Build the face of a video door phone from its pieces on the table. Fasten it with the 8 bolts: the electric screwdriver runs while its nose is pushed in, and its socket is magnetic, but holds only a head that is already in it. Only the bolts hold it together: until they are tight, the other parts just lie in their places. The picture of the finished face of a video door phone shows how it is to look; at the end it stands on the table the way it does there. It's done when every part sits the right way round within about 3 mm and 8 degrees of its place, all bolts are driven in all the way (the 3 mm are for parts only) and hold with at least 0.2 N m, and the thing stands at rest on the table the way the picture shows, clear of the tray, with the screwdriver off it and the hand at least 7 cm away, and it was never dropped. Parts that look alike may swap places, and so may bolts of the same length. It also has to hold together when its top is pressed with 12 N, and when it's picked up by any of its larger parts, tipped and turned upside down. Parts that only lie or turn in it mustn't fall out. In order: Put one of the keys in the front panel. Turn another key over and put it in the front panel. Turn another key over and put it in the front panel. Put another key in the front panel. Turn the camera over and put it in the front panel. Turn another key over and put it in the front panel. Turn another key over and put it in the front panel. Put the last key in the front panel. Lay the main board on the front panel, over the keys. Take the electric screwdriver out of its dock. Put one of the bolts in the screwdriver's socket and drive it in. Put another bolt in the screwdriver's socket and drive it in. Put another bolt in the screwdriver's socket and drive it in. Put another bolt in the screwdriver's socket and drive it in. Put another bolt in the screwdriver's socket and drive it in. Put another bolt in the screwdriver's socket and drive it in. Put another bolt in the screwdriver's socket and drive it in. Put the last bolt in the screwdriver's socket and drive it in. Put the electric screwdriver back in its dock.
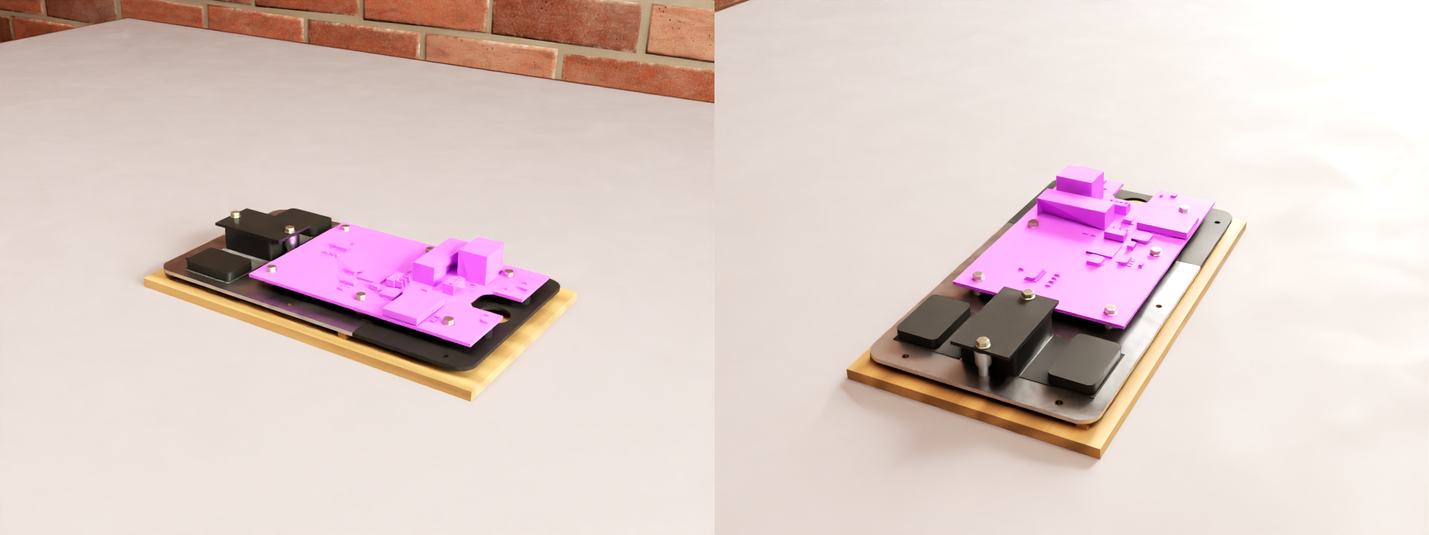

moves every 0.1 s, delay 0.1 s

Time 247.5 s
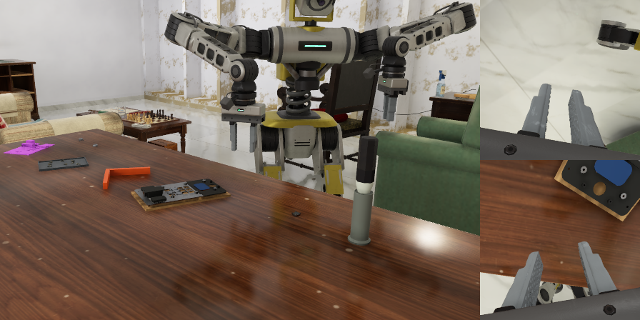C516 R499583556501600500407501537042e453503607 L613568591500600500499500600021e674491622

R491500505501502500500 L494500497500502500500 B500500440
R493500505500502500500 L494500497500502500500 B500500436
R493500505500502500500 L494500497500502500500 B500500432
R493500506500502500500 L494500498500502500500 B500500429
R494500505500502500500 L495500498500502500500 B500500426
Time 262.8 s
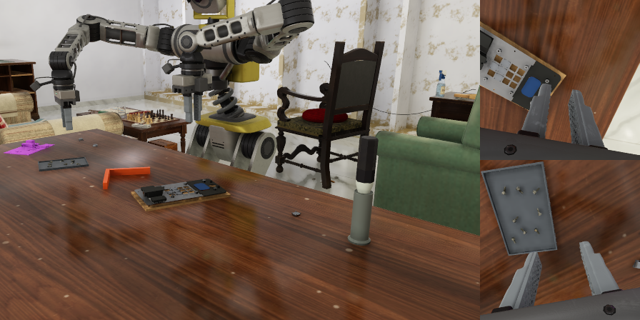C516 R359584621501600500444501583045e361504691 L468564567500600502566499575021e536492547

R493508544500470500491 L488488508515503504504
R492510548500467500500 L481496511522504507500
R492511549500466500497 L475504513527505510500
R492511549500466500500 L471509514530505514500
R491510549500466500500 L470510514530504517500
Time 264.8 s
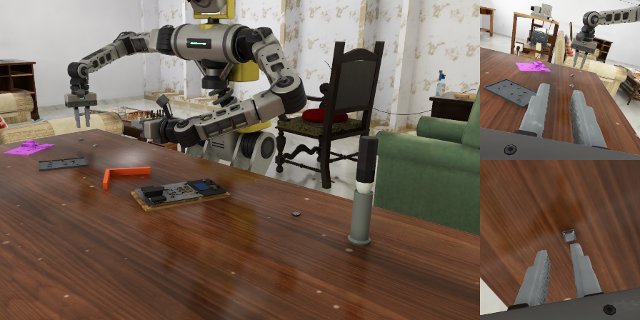C516 R348597687501600500417500445025e385519744 L425570581425500566566500575024e534543549

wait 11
R499503498
R499507496
R498513494500499500500
R497517492
R498519493
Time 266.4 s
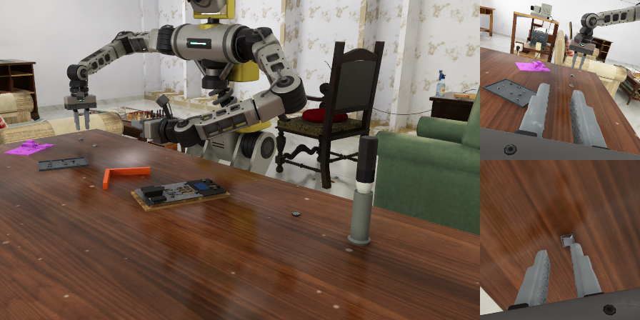C516 R348600685501600500417500444025e383518742 L425569581425500566566500575024e534543549

R499518494
R500515496
R500512498
R500508500
R500504500
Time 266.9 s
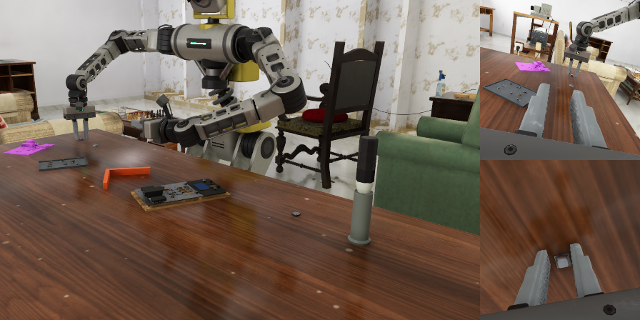C516 R347609683501600500417501444025e377517736 L425569581425500566566500575024e534543549

hold
hold
R500500500500500500486
hold
hold
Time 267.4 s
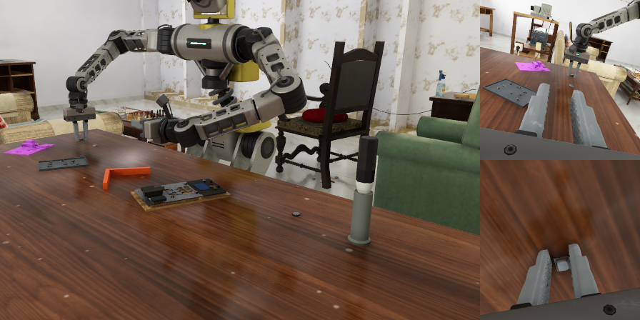C516 R347610683501600500417500444016e377517736 L425569581425500566566500575024e534543549

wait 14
R500498500
R500495500
R501489499
R502482496499499499500
R506478491498499496500
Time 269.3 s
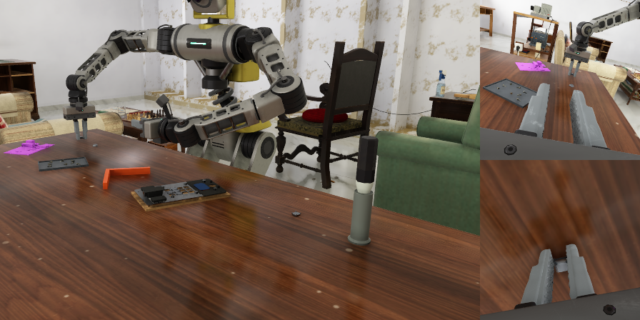C516 R347607682501600500417500444016e379517738 L425569581425500566566500575024e534543549

R513476483496498493500
R521477473493497489500
R529480463490496485500
R533483457489496483500
R535485455487496482500
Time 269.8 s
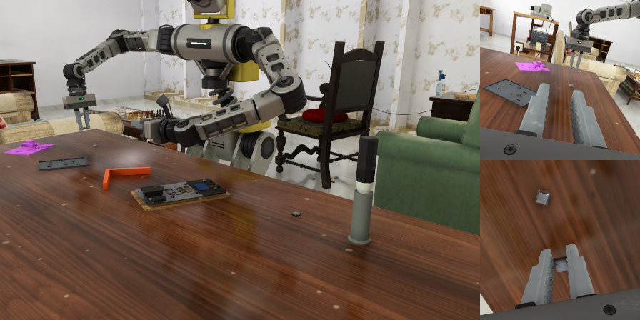C516 R358595669519597488421508439016e376516735 L425569581425500566566500575024e534543549

R536485455486496481500
R537485454485496481500
R537484454484496482500
R536484454484497483500
R535483453483498483500
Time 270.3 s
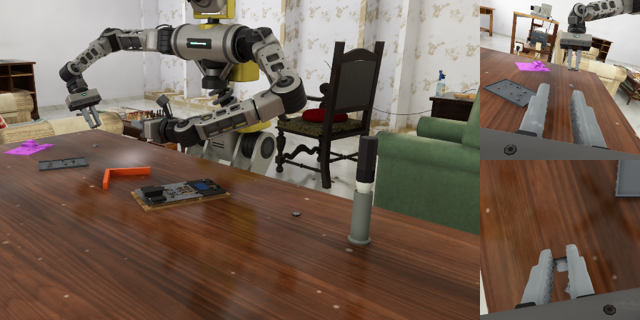C516 R377587645550580467430516430016e370515725 L425570581425500566566500575024e534543549

R534482453483498483500
R534480453482499484500
R534479452482500485500
R534479452481501485500
R533480453481501485500e493516471
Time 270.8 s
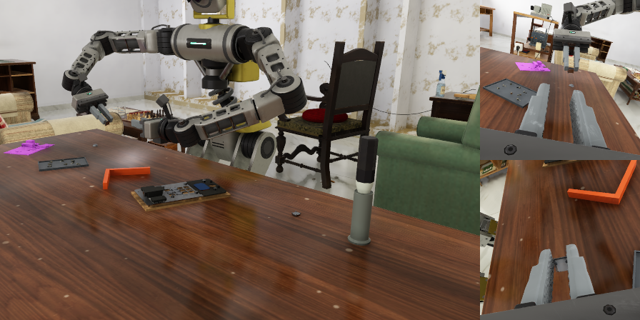C516 R395576619570549449436512424016e364520711 L425569581425500566566500575024e534543549

R532481455481502485500
R531482456482503486500
R529484459483503487500
R527486462485503489500e502528472
R523490467489503492500
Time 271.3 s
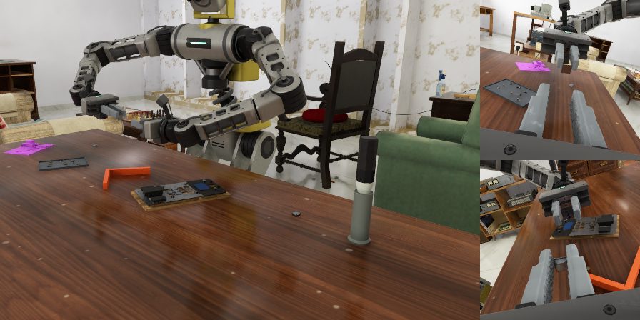C516 R410567598577514437436504423016e363530699 L425570581425500566566500575024e534543549

R518493475493502495500
R513496484496502497500
R509499490
R506500495
hold
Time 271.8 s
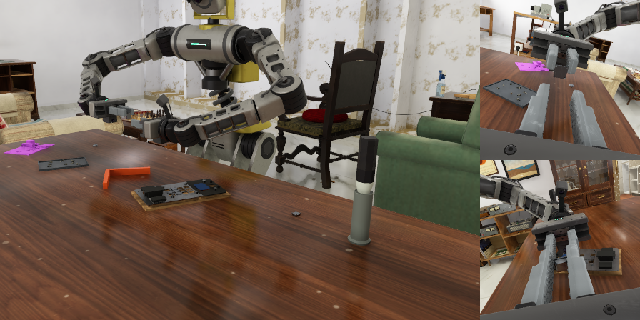C516 R419564587575500434434501425016e365539689 L425569581425500566566500575024e534543549

hold
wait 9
L499500501
L497500503
L493499506501499499500
L489499509501499498500
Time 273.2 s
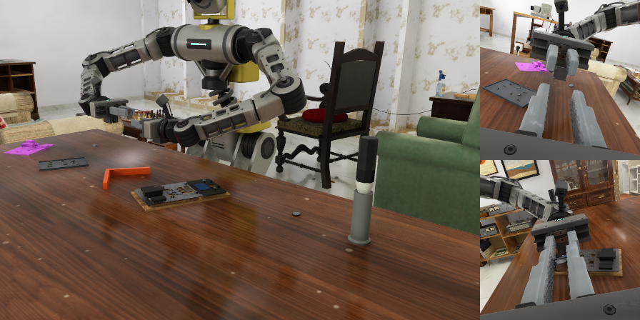C516 R419564586575500434434501425016e365539689 L425569582425500566566500575024e533544549

L488499510500499498500
L489500508e490499498
L492500506
L495500503
L497500502
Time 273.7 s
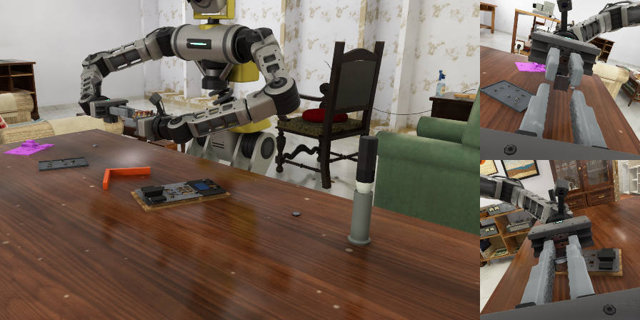C516 R419564586575500434434501425016e365539689 L420569586424501565565498576024e529544548

hold
hold
L500500500500500500486
hold
hold
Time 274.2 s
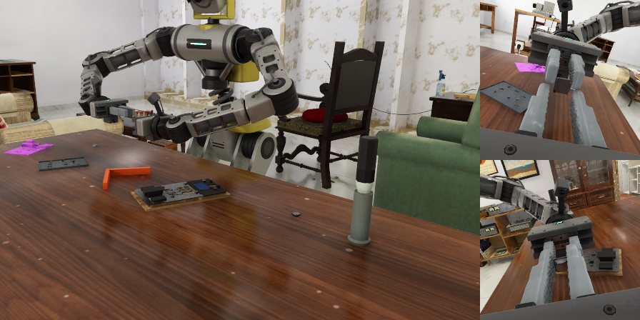C516 R419564586575500434434501425016e365539689 L419569587424501565565498576016e528544548

hold
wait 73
R500500500500500500515
R500500500500500500509
hold
hold
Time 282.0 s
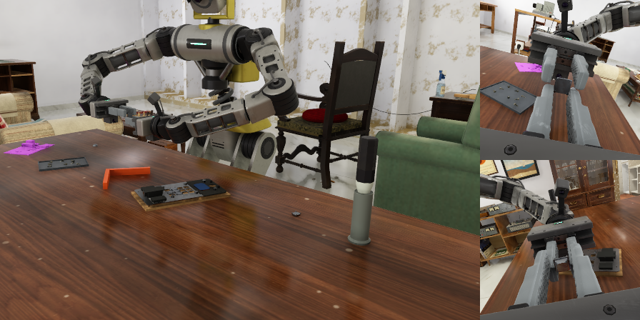C516 R419564586575500434434501425025e365539689 L419569587424501565565498576016e528544548

hold
R497500503
R493500507
R488502513500499502500
R483504519501497504500 L501500499
R478507526503495508500 L503501497498501500500
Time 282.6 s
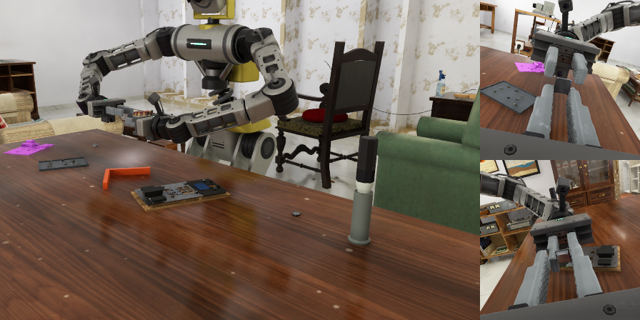C516 R416564590576501434434500424025e364538692 L419569587424501565565498576016e528544548

R475511533504492512500 L506502495495502500500
R474516540506489518500e496473518 L509504492491505500500
R474521544507487523500 L512507489486508501500
R473523545508486526500 L515511485480512501500
R472525546509485527500 L518513483475515501500
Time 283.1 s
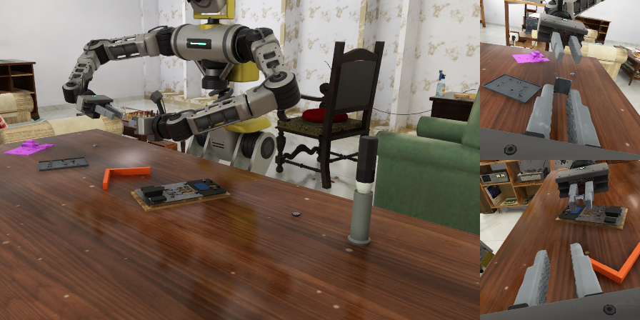C516 R401573612580536452453489412025e363524704 L424572582432515572573514566016e529538546

R471524547509485528500 L520514481473517502500
R470522548509485529500e504481519 L520515480472519502500
R469522549508486530500 L520514480472520502500
R469523548508487530500 L519514480472520502500
R469524547508487529500 L520515480473520501500
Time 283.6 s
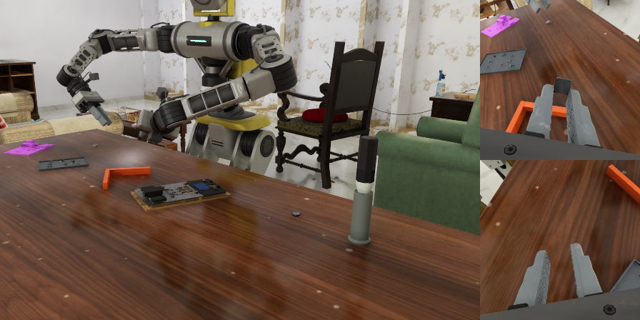C516 R385585638558579479484487402025e365516715 L435580571456551574588542523016e525527543

R468521545507487530500 L519513479473520501500
R468521545506488530500 L518513478473521501500
R469518542505489528500 L518513478474522501500
R473514536505490524500e514504524 L519513477474522500500
R479510528504492520500 L519513476474523500500e498487498
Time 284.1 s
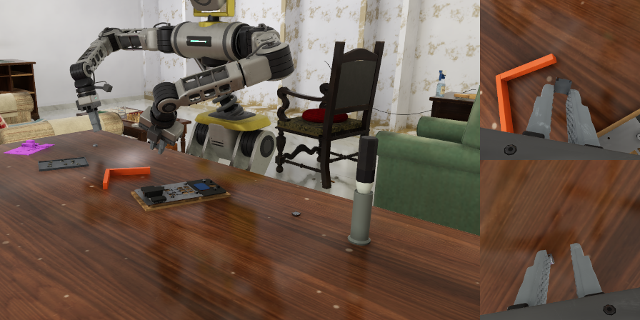C516 R371595659519598496507494400025e370515726 L444586561478579557586543473016e524522542

R485506519502495514500 L519512475475523500500
R491503512501497508500 L519511475476523499500
R496502506501499504500 L519512475476523498500
L517512476477522498500
L514513479481519498500
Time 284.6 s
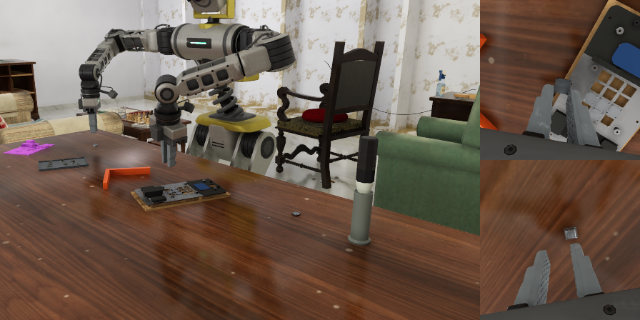C516 R365597666500600500515499401025e375516733 L455594546497598517561515422016e524515541

L510514483485515499500
L507516488490510499500
L505516494494506499500e497501500
Re500501500 L502515497
L500512499
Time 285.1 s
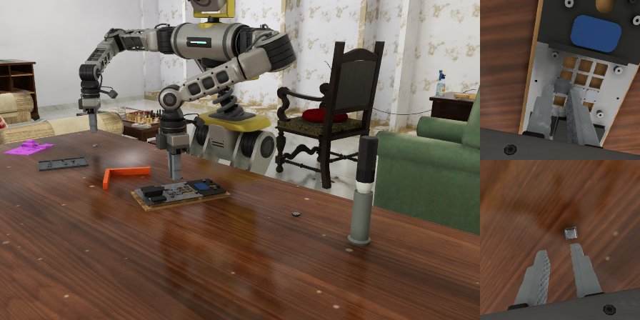C516 R365597666500600500515500401025e375515733 L458601541500600500546500411016e523516541

L500510501e497503500
Re500500500 L500504500
L500502500
hold
L500499500499500500500
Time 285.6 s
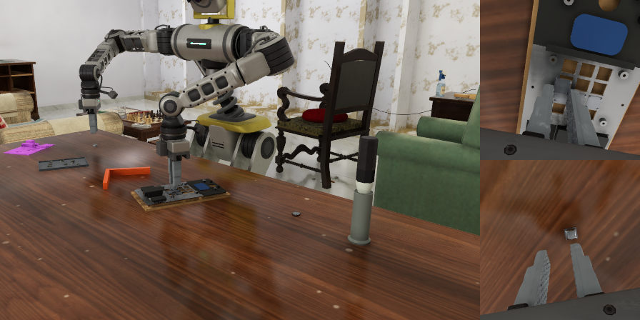C516 R365597666500600500515500401025e375516733 L458604541500600501547500411016e523518541

hold
L500500500
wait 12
L500501500
L500501499
L501502498
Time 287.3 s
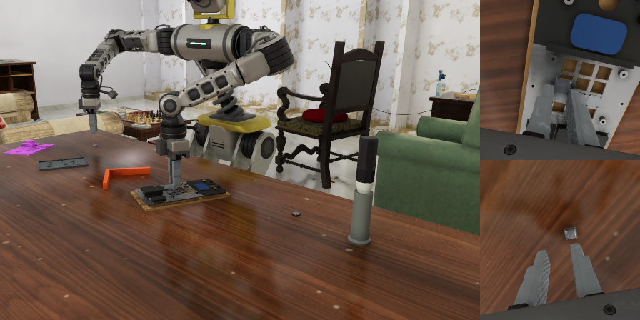C516 R365597666500600500515500401025e375516733 L458604541500600500546500411016e523518541

L501502498
L501503498
L501503499
L501503500
L500502501500500500515
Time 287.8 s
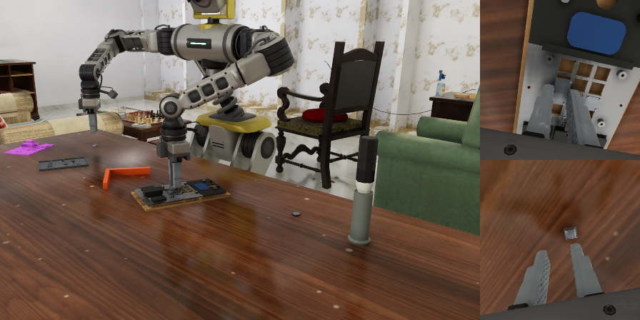C516 R365597666500600500515500401025e375516733 L459606540500600500546500411016e523519541

L500501500500500500505
hold
L500500500
hold
hold
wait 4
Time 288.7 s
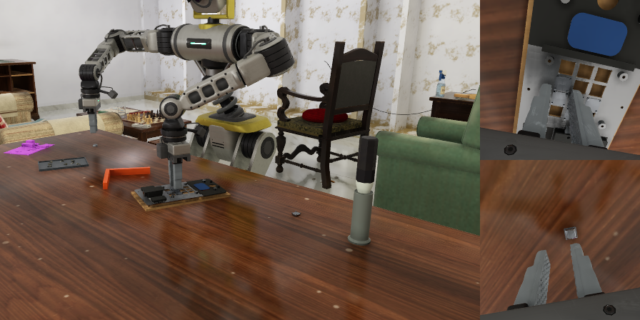C516 R365597666500600500515500401025e375516733 L459606540500600500546500411021e523519541

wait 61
R501502499
R503504498
R505509496
R507515494500501500500
R508518494
R507518494500501500500
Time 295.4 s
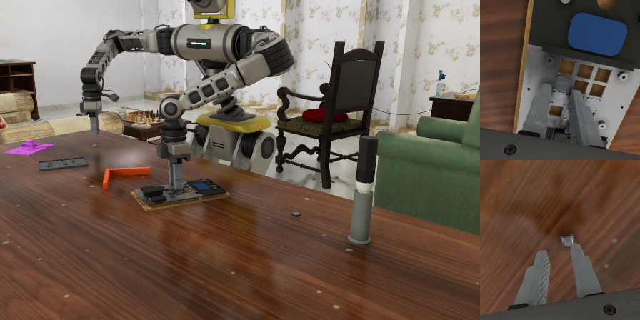C516 R367602664500600500514500401025e372517729 L459606540500600500546500411021e523519541

R505517496500501500500
R502514498
R501510499
R500506500
R500504500
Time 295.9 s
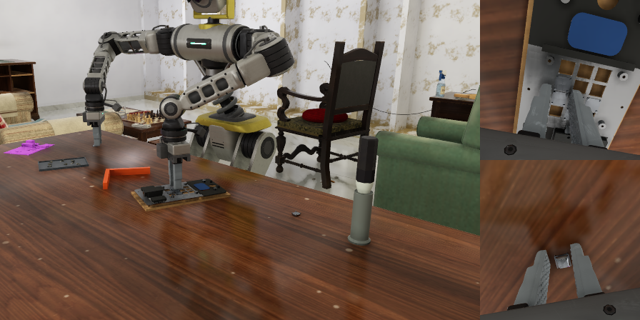C516 R369609663500600500513500401025e370519726 L459606540500600500546500411021e523519541

hold
hold
R500499500500500500485
hold
R500500500
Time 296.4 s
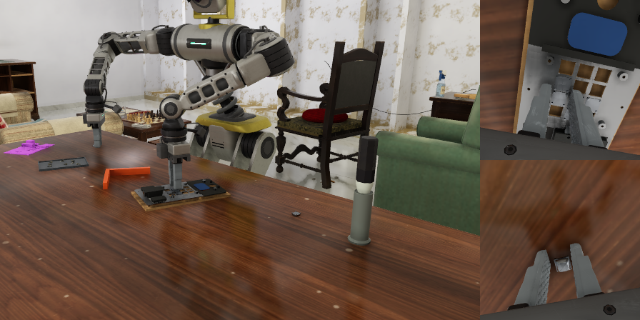C516 R369610663500600500513500401016e370519725 L459606540500600500546500411021e523519541

hold
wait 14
R500498500 L500499500
R500495500 L500496500
R501490499 L500490500501499500500
R502483497500501498500 L499484501
